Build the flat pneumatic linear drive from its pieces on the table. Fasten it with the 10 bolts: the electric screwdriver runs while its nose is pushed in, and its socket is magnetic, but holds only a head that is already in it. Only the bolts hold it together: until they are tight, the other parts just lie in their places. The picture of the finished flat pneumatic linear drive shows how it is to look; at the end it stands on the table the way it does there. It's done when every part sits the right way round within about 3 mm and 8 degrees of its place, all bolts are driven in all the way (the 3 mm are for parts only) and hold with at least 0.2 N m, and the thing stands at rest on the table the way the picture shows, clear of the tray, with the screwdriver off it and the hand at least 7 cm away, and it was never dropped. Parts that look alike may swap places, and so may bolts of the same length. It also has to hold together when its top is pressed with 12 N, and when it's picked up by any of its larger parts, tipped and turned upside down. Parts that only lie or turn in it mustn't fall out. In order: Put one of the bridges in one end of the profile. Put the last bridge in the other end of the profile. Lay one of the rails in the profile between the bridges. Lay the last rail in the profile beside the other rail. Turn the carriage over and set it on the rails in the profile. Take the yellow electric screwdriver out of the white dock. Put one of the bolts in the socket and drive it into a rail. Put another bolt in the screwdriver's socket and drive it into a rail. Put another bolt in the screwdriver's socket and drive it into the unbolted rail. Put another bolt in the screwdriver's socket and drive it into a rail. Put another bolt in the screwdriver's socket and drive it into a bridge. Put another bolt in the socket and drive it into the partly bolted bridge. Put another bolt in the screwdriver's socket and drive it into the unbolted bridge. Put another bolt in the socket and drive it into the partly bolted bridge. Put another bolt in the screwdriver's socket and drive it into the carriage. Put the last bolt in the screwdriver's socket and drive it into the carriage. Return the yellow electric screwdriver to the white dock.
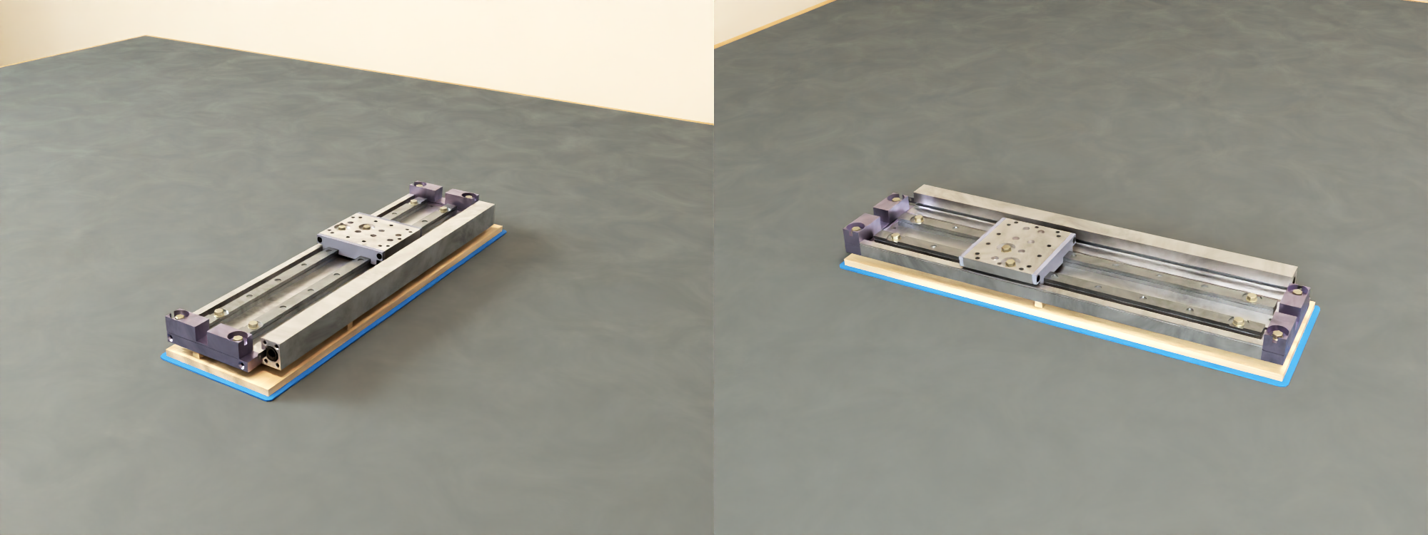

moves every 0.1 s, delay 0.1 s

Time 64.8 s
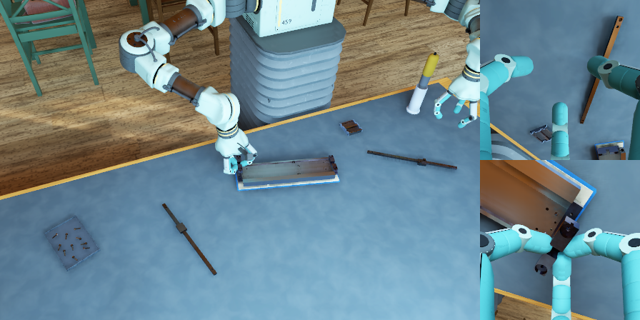C547 R499734465517598502402517490009t500483632i509507631m492507631e431654498 L665711497500600500535500406059t500538646i533481647m468481647e676654567

hold
hold
hold
hold
hold
hold
hold
hold
R500499501
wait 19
R500500501
R500502502
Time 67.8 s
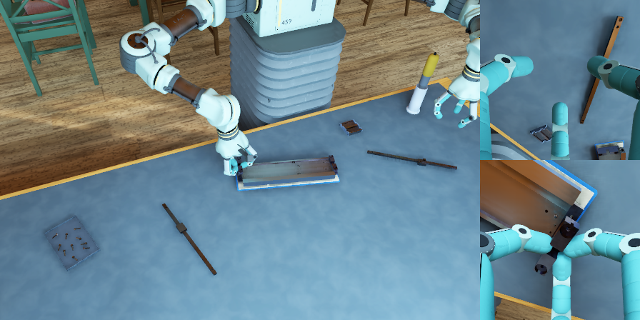C547 R499735465517598502402517490009t500483632i509507631m492507631e431654498 L665711497500600500535500406059t500538646i533481647m468481647e676654567

R500506502
R499509503
R499511502
R499510502
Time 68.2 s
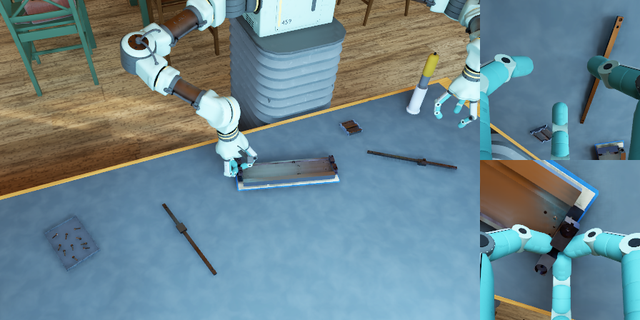C547 R499737466517598502402517490009t500483632i509507631m492507631e431655498 L665711497500600500535500406059t500538646i533481647m468481647e676654567

R500508501
R500505501499500500500
R500503501
R500500501
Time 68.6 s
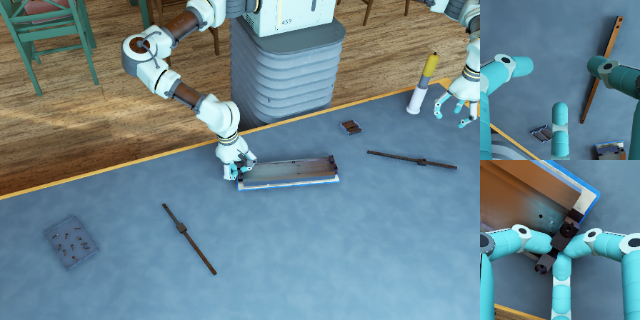C547 R499741466517598502402517490009t500483632i509507631m492507631e432656498 L665711497500600500535500406059t500538646i533481647m468481647e676654567

hold
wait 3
R500499501
hold
R500500501
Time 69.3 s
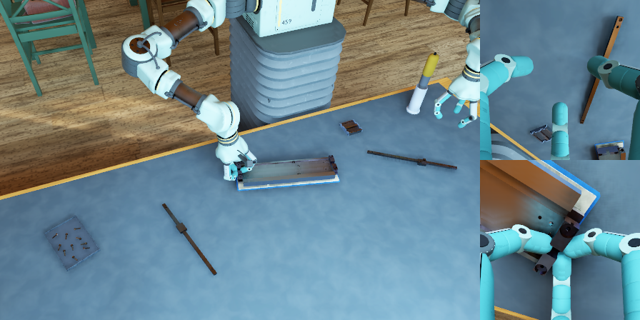C547 R499741466517598501402517490009t500483632i509507631m492507631e432657498 L665711497500600500535500406059t500538646i533481647m468481647e676654567

hold
hold
hold
hold
R500500501
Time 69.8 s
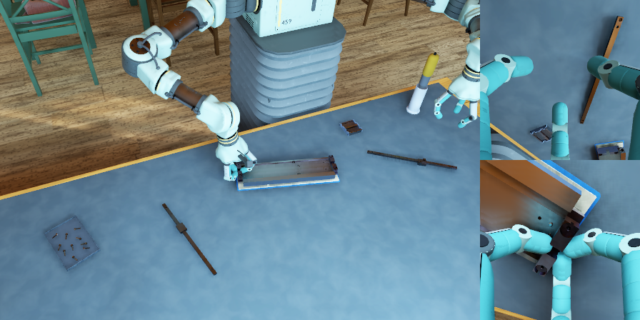C547 R499741466517598501402517490009t500484632i509507631m493506631e432657498 L665711497500600500535500406059t500538646i533481647m468481647e676654567

hold
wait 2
Rm501497499
hold
Re500510501
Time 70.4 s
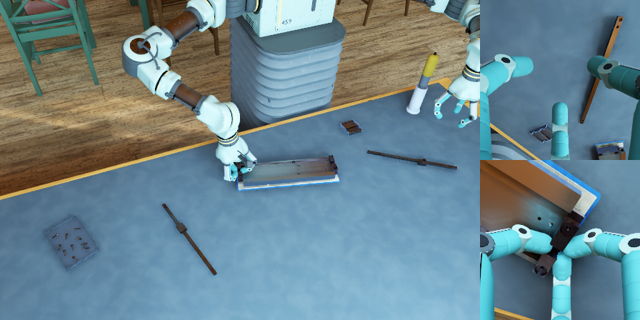C547 R499742466517598501402517490009t500484632i509507631m493506630e432657498 L665711497500600500535500406059t500538646i533481647m468481647e676654567

Rt500502499i499499499m501498499
Rt500501500i500499500m500499500
Rt500499500i501501500m499501500
Rt500497500i503501500m497501500
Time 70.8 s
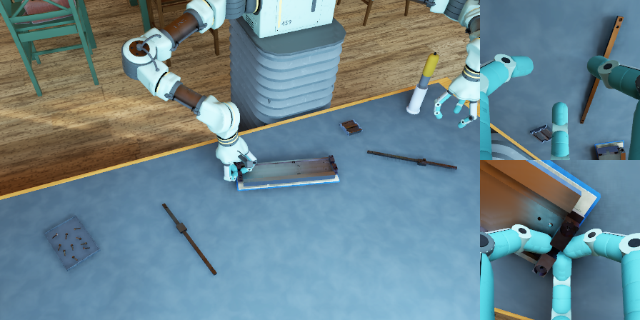C547 R499742466517598501402517490009t500483633i509507631m493507630e431659499 L665711497500600500535500406059t500538646i533481647m468481647e676654567

Rt500496500i504502500m496502500
Rt500496500i504502500
Rt500498499i503502500m497502500
Rt500501500i503501501m495502501
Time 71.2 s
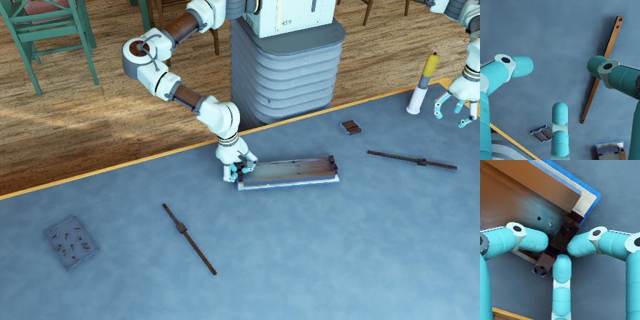C547 R499742466517598501402517490018t500479633i513509631m489509630e431659499 L665711497500600500535500406059t500538646i533481647m468481647e676654567

R500498501i503501501
R500497501m496501502
R500494501500500501500t500498500i504502501m495501501
R500489501500500503500m496501501
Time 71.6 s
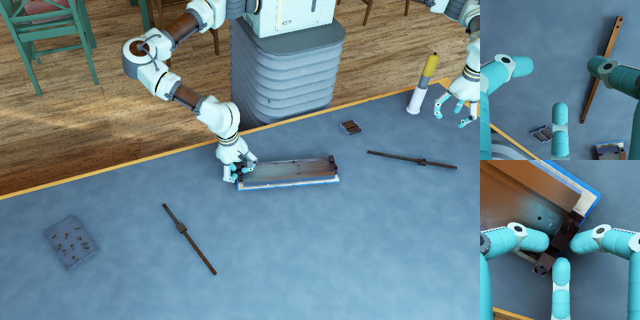C547 R499742466517599501402517490022t500480633i516510632m484510632e431659499 L665711497500600500535500406059t500538646i533481647m468481647e676654567

R501485502499500506500t500493500i507503501m493503501
R501482502499500510500t500493500i507503500m494504500
R502481501499500512500m495503500
R502484501499500511500t500496500i505503500m495503500
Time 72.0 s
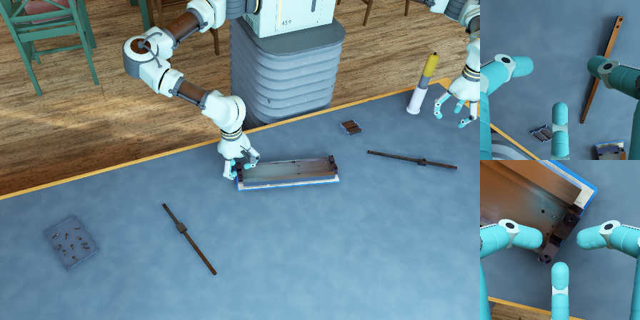C547 R499737466509600501401509490038t500472633i523513632m477513632e433657497 L665711497500600500535500406059t500538646i533481647m468481647e676654567

R501489501499500507500t500497500
Rm498501500
R499497501500500501500
R500499501
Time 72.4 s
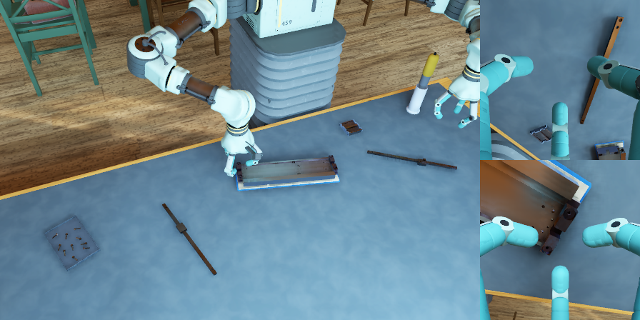C547 R499733466501600500400501490046t500469632i527516633m473516633e436654494 L665711497500600500535500406059t500538646i533481647m468481647e676654567

hold
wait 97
Rt500499500i499500500m501499500
R499501501t500501500i498499499m502499499
R499504501t500505498i492495496m508495496
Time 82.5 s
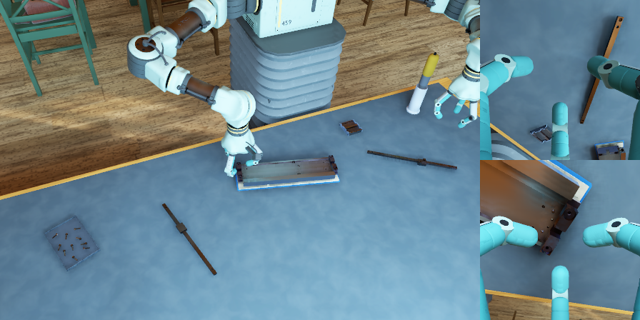C547 R499733466500600500401500490046t500469632i527516633m474515633e437654494 L665711497500600500535500406059t500538646i533481647m468481647e676654567

R499509501t500510496i487492493m513492493
R500512500500499500500t500516492i480488488m520489488
R500514500t500514494i483490490m517490490
R500513501t500509498i491495497m509495497
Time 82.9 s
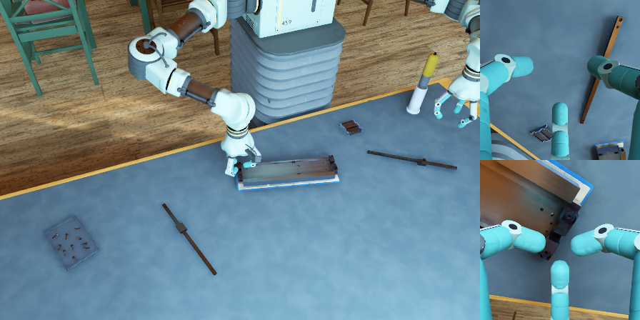C547 R499736466500600500401500490018t500479628i514508625m487508626e437656493 L665711497500600500535500406059t500538646i533481647m468481647e676654567

R499510501t500491507i512508509m487507509
R499506501i513509510m486509510
Ri512508508
Ri509505506m490506506
